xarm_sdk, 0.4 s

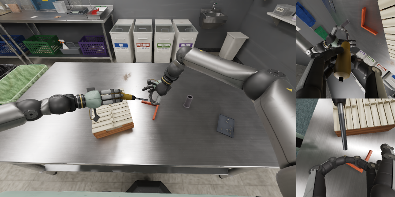R 573 -4 168, -16 50 -85, 95 31 0, 0, tips 0 -9 129, 23 90 138, 0 5 131, -23 89 139. L 517 158 268, 49 -81 -32, 47 55 -69, 30, tips 0 20 144, 23 -14 144, 0 -28 146, -23 -17 145. Base. Camera 134 3 689, 66 1 -75, 2 -100 0
right.set_servo_cartesian([573.3, -3.7, 168.1, -180.0, -32.0, 108.0])
right.set_gripper_position(0)
right.move_thumb(0.0, -8.7, 129.2)
right.move_index(23.0, 90.2, 138.4)
right.move_middle(0.0, 4.8, 131.0)
right.move_ring(-23.0, 89.4, 139.3)
left.set_servo_cartesian([517.0, 157.6, 267.6, -114.8, 40.6, -165.5])
left.set_gripper_position(206)
left.move_thumb(0.0, 20.3, 143.6)
left.move_index(23.0, -13.7, 143.9)
left.move_middle(0.0, -27.9, 145.9)
left.move_ring(-23.0, -16.8, 144.8)
base.move(0.0, 0.0, 0.0)

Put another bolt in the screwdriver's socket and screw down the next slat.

right.set_servo_cartesian([573.0, -3.7, 168.4, -180.0, -32.0, 108.0])
right.set_gripper_position(4)
right.move_thumb(0.0, -5.4, 126.9)
right.move_index(23.0, 90.1, 138.5)
right.move_middle(0.0, -0.1, 128.8)
right.move_ring(-23.0, 89.5, 139.3)
left.set_servo_cartesian([517.1, 152.7, 266.6, -114.6, 40.6, -165.3])
left.set_gripper_position(107)
left.move_thumb(0.0, -6.5, 130.7)
left.move_index(23.0, -10.5, 142.8)
left.move_middle(0.0, 0.1, 135.0)
left.move_ring(-23.0, -6.6, 140.9)
